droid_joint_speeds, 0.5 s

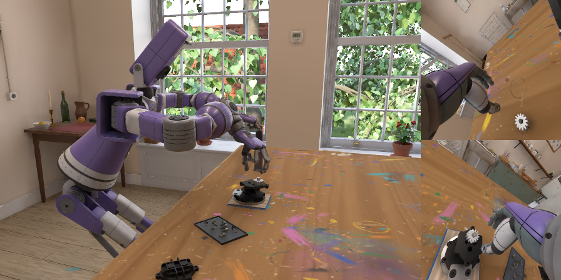R joints 119 53 -83 118 49 -104 95, 539 -241 893, 2 -8 -100, 79 -61 7, 50, tips 16 14 124, 24 80 125, 6 80 125, -10 40 66. L joints 116 75 -87 108 46 -50 41, 599 363 879, 26 18 -95, -97 10 -24, 49, tips 15 -16 125, 23 -82 126, 6 -80 125, -10 -40 66. Torso joints 310. Base. Camera 396 -1368 1256, -1 97 -22, 100 1 -1

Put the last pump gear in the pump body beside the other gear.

[0.00, 0.00, 0.00, 0.00, 0.00, 0.00, 0.00, 0.47, 0.000, 0.000, 0.000, 0.000, 0.000, 0.000, 0.000, 0.000, 0.000, 0.000, 0.000, 0.000, -0.39, -0.08, -0.10, -0.23, -1.08, 0.27, 0.84, 0.46, 0.000, 0.000, 0.000, 0.001, 0.005, -0.001, 0.000, 0.000, 0.000, 0.000, 0.000, 0.000, 0.000, 0.000, 0.000, 0.000]
